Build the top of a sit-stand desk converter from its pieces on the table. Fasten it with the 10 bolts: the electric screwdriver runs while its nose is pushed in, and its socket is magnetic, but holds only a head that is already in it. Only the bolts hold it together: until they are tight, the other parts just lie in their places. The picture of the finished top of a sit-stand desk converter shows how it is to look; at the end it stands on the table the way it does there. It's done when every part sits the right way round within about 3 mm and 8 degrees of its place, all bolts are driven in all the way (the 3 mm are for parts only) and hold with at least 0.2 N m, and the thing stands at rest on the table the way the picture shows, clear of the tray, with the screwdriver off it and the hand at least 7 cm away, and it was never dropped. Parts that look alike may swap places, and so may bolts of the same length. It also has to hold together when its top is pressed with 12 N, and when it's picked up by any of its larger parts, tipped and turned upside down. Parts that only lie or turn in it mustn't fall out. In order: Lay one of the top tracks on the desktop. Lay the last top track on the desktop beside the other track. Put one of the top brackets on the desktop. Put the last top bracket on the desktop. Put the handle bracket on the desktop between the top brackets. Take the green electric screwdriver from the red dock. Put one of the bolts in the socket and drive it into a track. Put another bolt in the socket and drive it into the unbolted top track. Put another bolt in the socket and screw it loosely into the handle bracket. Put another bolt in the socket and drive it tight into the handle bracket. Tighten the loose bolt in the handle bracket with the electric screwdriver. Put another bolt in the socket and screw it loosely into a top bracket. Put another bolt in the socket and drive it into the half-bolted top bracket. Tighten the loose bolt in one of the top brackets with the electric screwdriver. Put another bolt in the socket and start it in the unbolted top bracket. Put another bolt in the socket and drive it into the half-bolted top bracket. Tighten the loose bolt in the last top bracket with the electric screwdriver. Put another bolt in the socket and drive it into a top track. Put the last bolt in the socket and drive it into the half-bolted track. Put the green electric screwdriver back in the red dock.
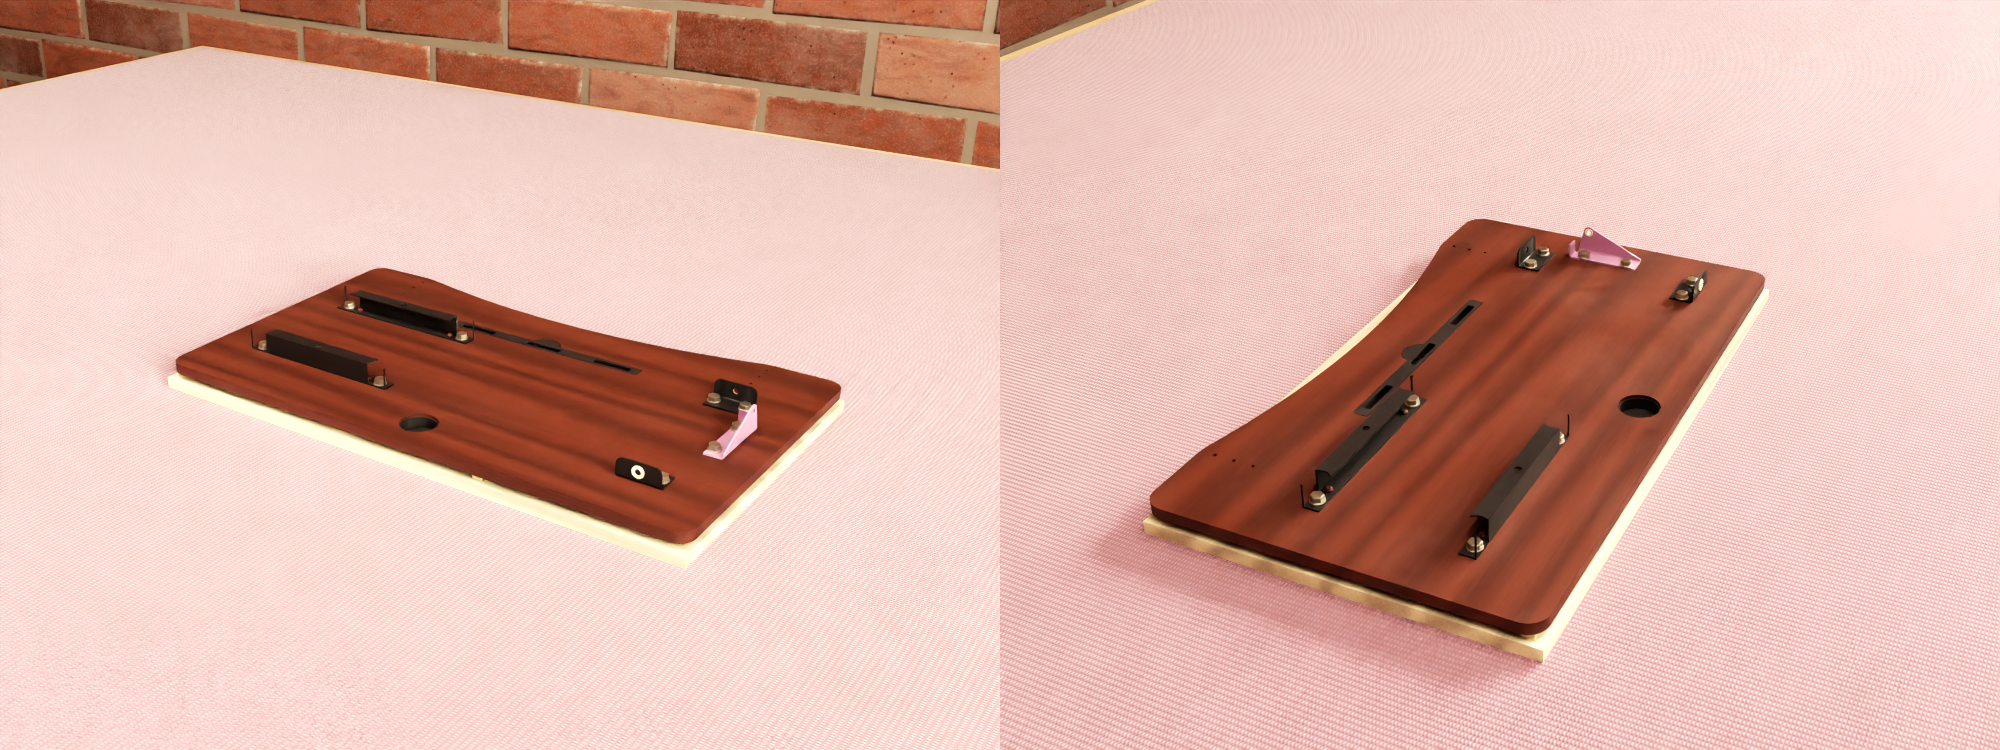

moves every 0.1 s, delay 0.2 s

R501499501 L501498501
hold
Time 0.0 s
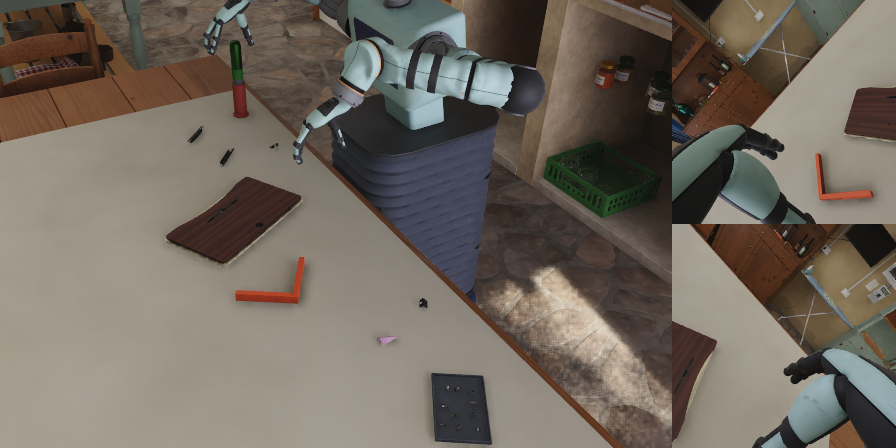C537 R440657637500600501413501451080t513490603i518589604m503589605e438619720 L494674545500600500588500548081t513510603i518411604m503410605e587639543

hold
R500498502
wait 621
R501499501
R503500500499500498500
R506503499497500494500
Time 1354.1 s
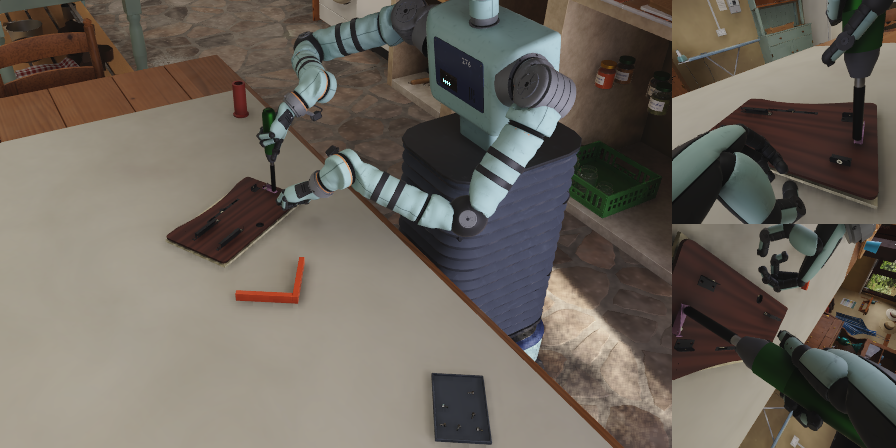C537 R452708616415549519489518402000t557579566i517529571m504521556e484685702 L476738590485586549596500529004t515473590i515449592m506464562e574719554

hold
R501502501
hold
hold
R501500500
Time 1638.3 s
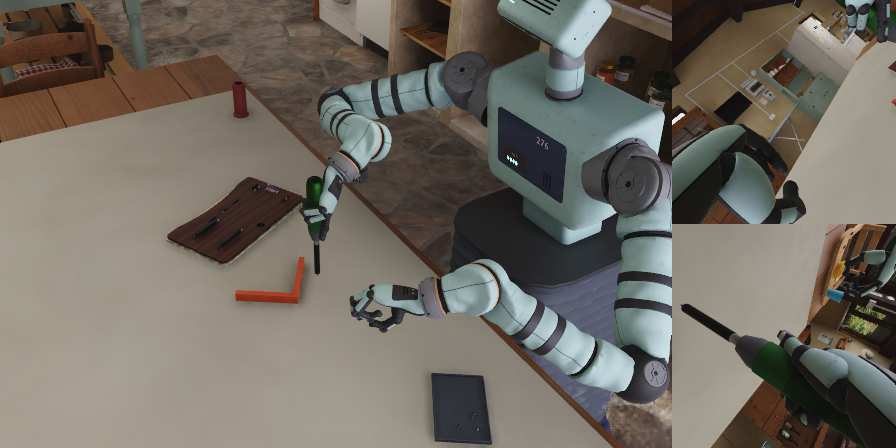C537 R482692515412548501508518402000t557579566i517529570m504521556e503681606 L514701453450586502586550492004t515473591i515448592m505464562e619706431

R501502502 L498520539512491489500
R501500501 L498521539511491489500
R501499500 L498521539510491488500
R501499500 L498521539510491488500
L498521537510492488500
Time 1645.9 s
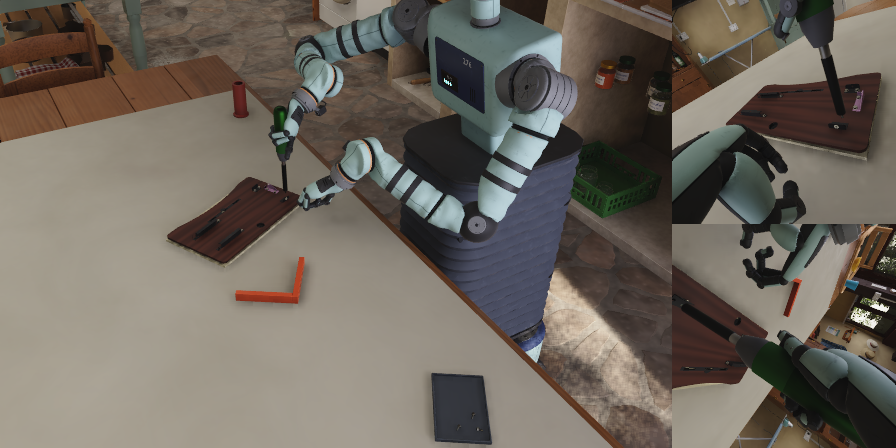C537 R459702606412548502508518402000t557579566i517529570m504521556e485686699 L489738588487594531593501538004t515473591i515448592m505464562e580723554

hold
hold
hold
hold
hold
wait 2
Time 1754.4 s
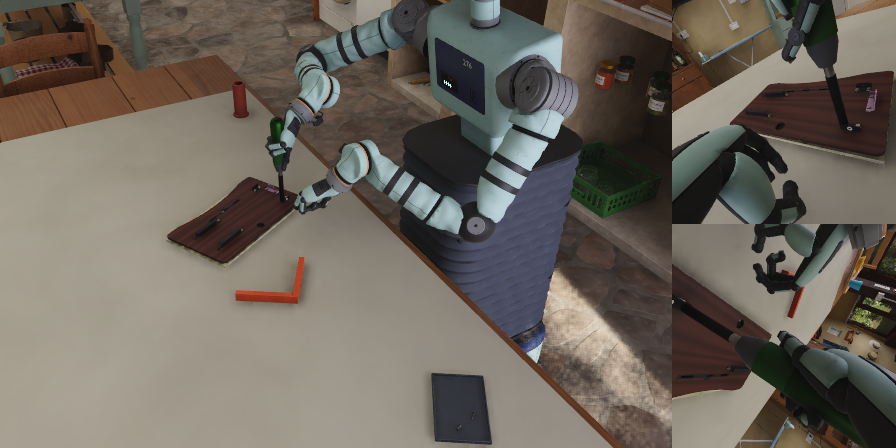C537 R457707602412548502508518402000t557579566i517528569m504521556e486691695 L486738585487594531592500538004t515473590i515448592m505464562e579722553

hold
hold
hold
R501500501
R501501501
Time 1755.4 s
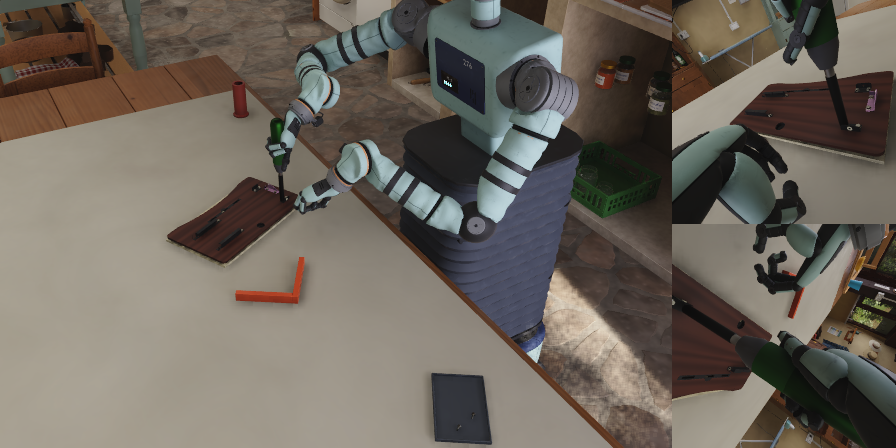C537 R457708602412548502508518402000t557579566i517528569m504521556e486691695 L486738585487594531592500538004t515473590i515448592m505464562e579722553

R501501500
hold
hold
R500501500
hold
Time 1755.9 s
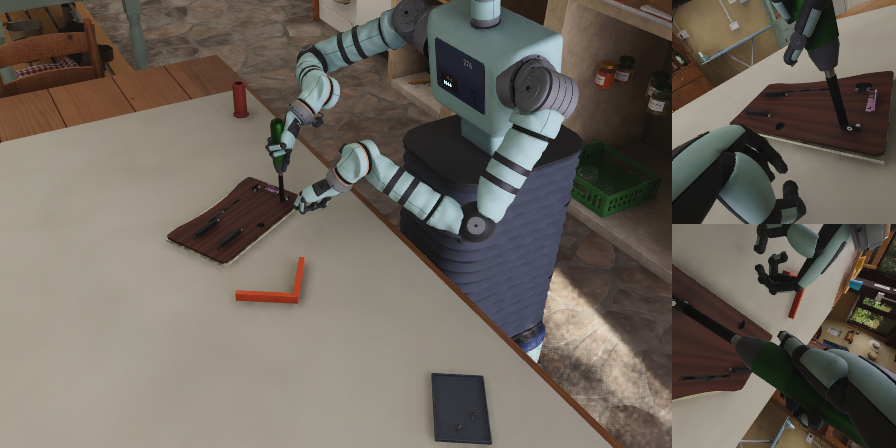C537 R457708602412548502508518402000t557579566i517528569m504521556e486692695 L486738585487594531592500538004t515473590i515448592m505464562e579722553

R501501500
hold
hold
R501501500
hold
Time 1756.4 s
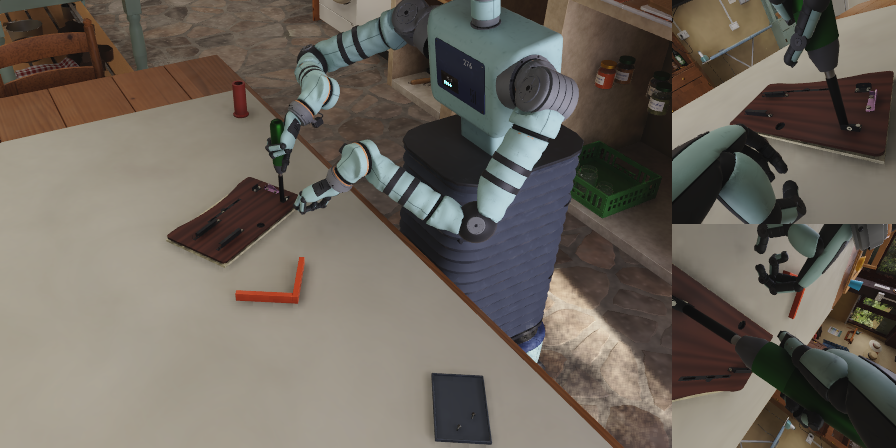C537 R457709602412548502508518402000t557579566i517528569m504521556e486692695 L486738585487594531592500538004t515473590i515448592m505464562e579722553

R501501501
hold
R501501500
hold
hold
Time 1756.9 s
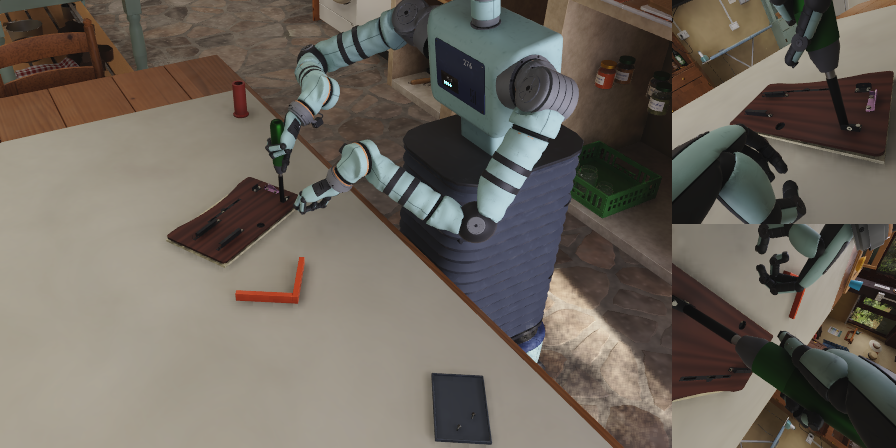C537 R457709603412548502508518402000t557579566i517528569m504521556e486692695 L486738585487594531592500538004t515473590i515448592m505464562e579722553

R501501500
hold
hold
hold
hold
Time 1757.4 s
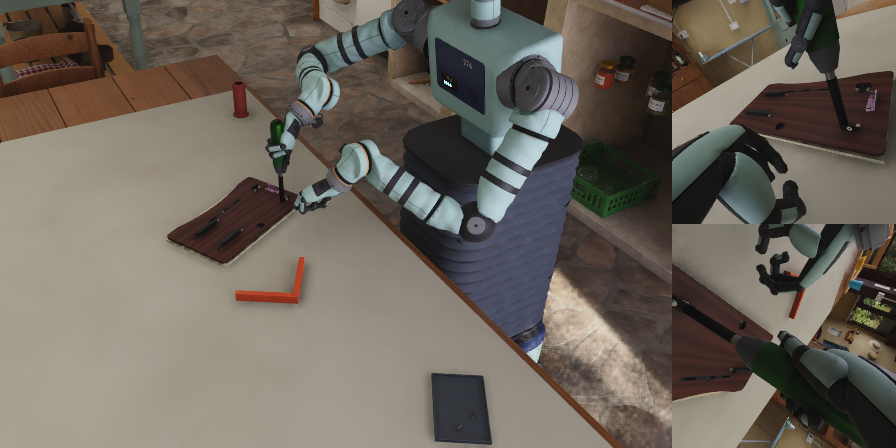C537 R457709602412548502508518402000t557579566i517528569m504521556e486692695 L486738585487594531592500538004t515473590i515448592m505464562e579722553

hold
hold
hold
hold
hold
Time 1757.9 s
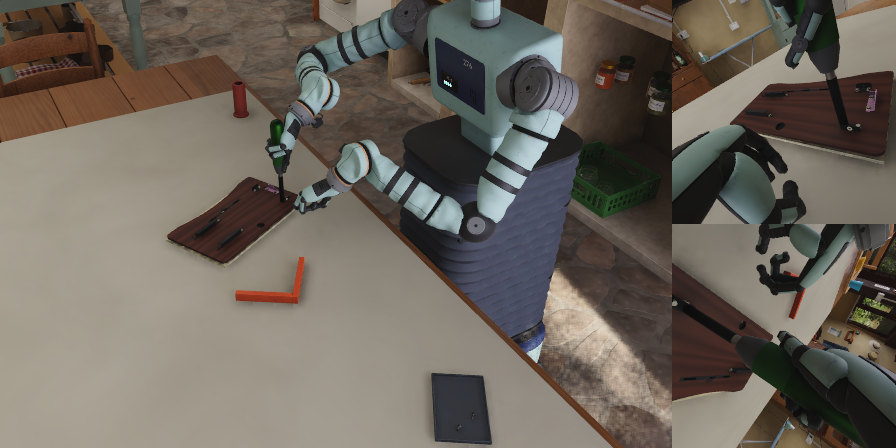C537 R457709602412548502508518402000t557579566i517528569m504521556e486692695 L486738585487594531592500538004t515473590i515448592m505464562e579722553

hold
hold
hold
hold
hold
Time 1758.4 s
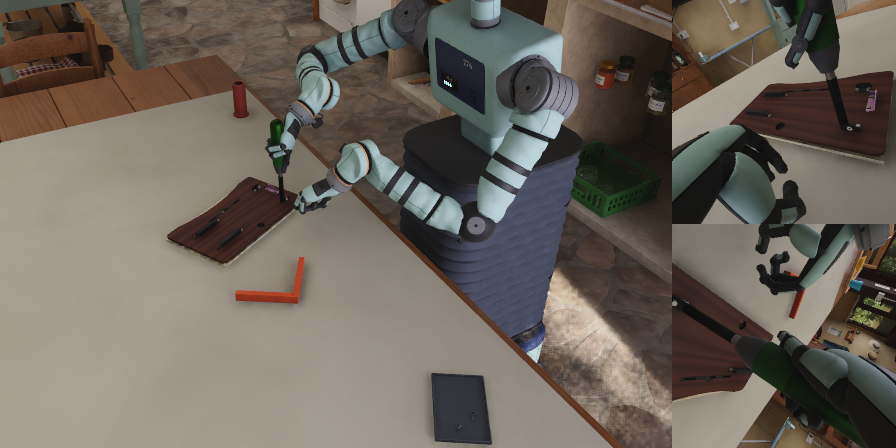C537 R457709602412548502508518402000t557579566i517528569m504521556e486692695 L486738585487594531592500538004t515473590i515448592m505464562e579722553

hold
R501499500
R500452500
R500390501e474440486
R503435501
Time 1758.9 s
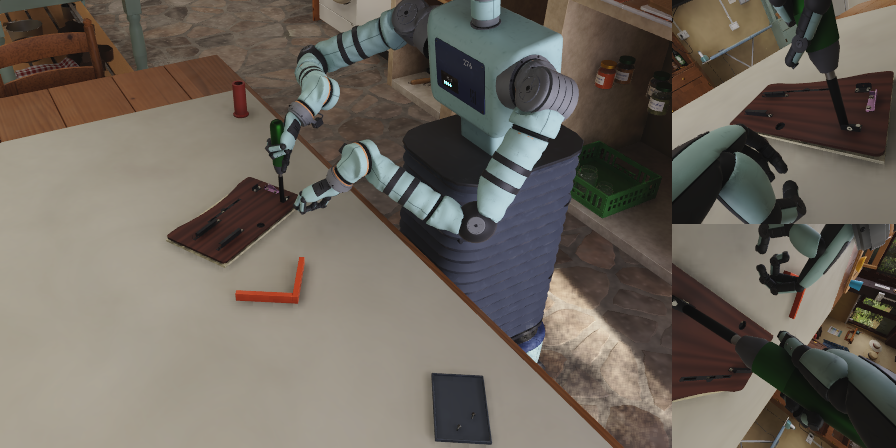C537 R457709602412548502508518402000t557579566i517528569m504521556e486692695 L486738585487594531592500538004t515473590i515448592m505464562e579722553

R504542501
R501569501
hold
R502501500
hold
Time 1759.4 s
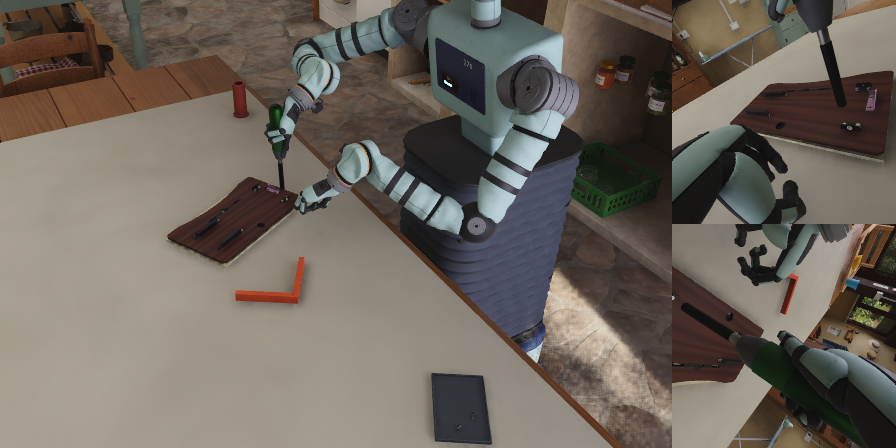C537 R457701603412548502507518402000t557579566i517528569m504521556e484688695 L487738585487594531592500538004t515473590i515448592m505464562e579722553

hold
hold
hold
hold
hold
hold
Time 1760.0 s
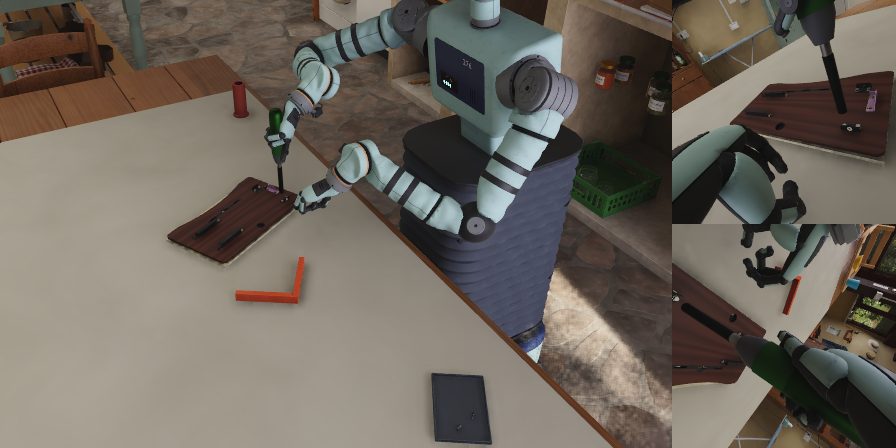C537 R457702603412548502508518402000t557579566i517528569m504521556e485688695 L486738585487594531592500538004t515473590i515448592m505464562e579722553

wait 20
R503498501499499500500
R504498502499498500500
R505498503500498500500
R505499503500498500500
R505499503499497500500
R505499504
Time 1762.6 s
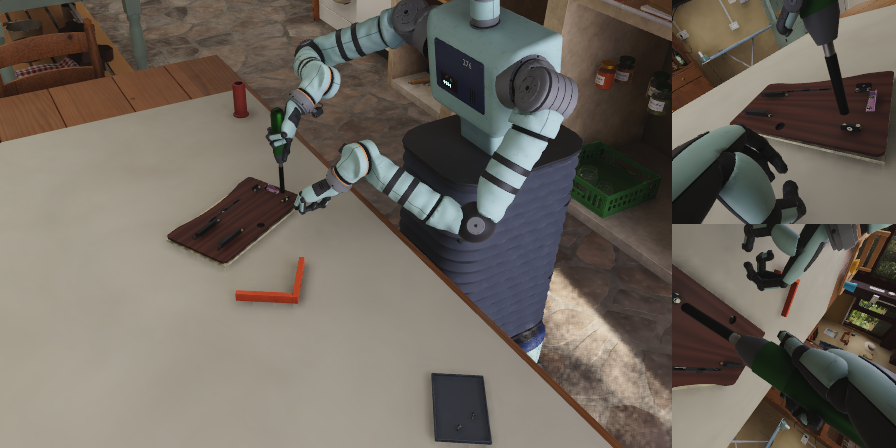C537 R458702604412547500510518402000t557579566i517528569m504521556e485688697 L486738585487594531592500538004t515473590i515448592m505464562e579722553

R505499504500498500500
R504498503500498500500
R503498502
R503498501500499499500
hold
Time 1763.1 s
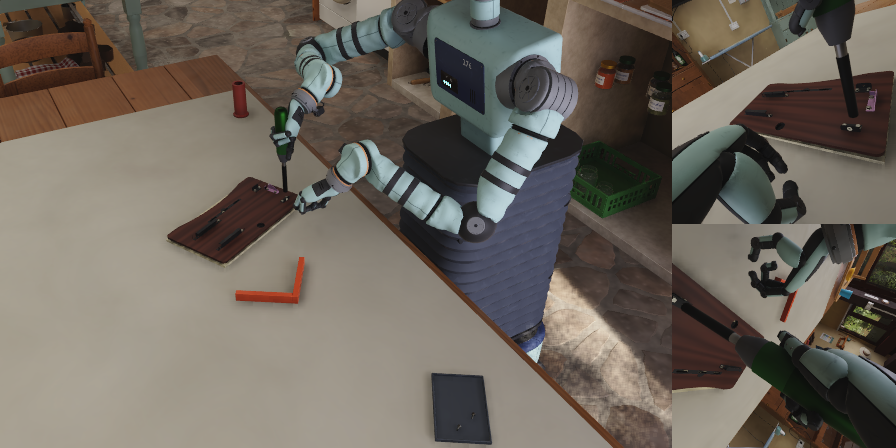C537 R460702605412547496514517402000t557579566i517528569m504521556e486688700 L486738585487594531592500538004t515473590i515448592m505464562e579722553

hold
hold
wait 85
R501502500
R500506501
R500505501
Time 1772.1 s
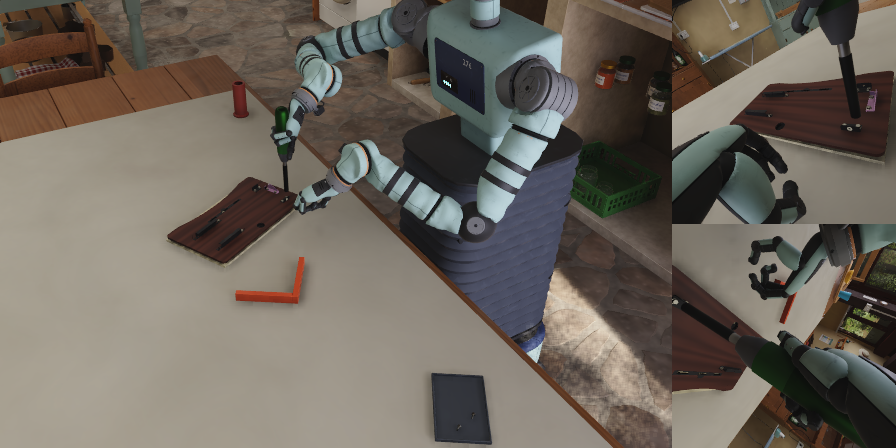C537 R460703606412547495515517403000t557579566i517528569m504521556e486688701 L486738585487594531592500538004t515473590i515448592m505464562e579722553

R501501500
R502499500
hold
R502498500
hold
hold
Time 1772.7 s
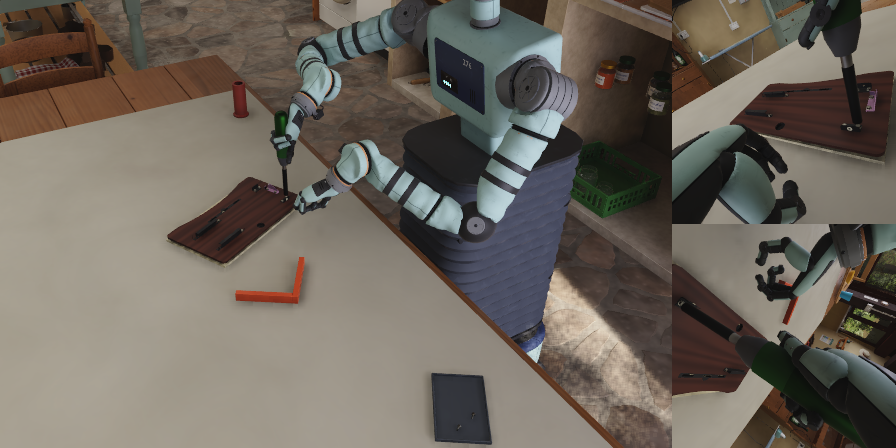C537 R460706606412547495515517403000t557579566i517528569m504521556e487689702 L486738585487594531592500538004t515473590i515448592m505464562e579722553

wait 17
R502499500
hold
R501500500
hold
R502499499
R503499499
